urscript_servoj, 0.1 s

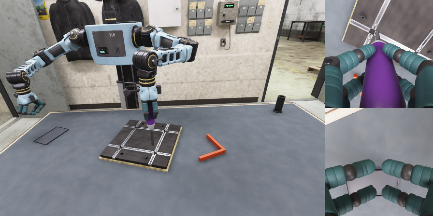R joints 33 64 -45 101 -113 86 33, 445 -351 106, 0 0 -100, -100 8 0, 6, tips 19 -11 109, 19 11 109, -19 11 109, -19 -11 109. L joints 64 63 -62 91 80 -94 51, 492 365 207, -2 -2 -100, -90 -44 3, 8, tips 20 12 129, 19 -12 129, -19 -10 129, -19 12 130. Torso joints 739. Base. Camera 1052 589 548, -85 -26 -46, -27 96 -5
servoj([0.5822, 1.1083, -0.7901, 1.7547, -1.9756, 1.4958, 0.5800]) # right
rq_move(241) # right
set_thumb([0.019, -0.011, 0.109]) # right
set_index([0.019, 0.011, 0.109]) # right
set_middle([-0.019, 0.011, 0.109]) # right
set_ring([-0.019, -0.011, 0.109]) # right
servoj([1.1088, 1.1026, -1.0879, 1.5876, 1.3926, -1.6478, 0.8919]) # left
rq_move(237) # left
set_thumb([0.020, 0.012, 0.129]) # left
set_index([0.019, -0.012, 0.129]) # left
set_middle([-0.019, -0.010, 0.129]) # left
set_ring([-0.019, 0.012, 0.130]) # left
set_torso([0.739])
set_base([0.000, 0.000, 0.0000])

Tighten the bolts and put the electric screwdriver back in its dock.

servoj([1.1025, 1.1295, -1.0901, 1.6031, 1.3974, -1.6460, 0.6042]) # left
rq_move(255) # left
set_thumb([0.019, 0.000, 0.124]) # left
set_index([0.020, 0.006, 0.120]) # left
set_middle([-0.018, 0.007, 0.119]) # left
set_ring([-0.018, -0.005, 0.122]) # left
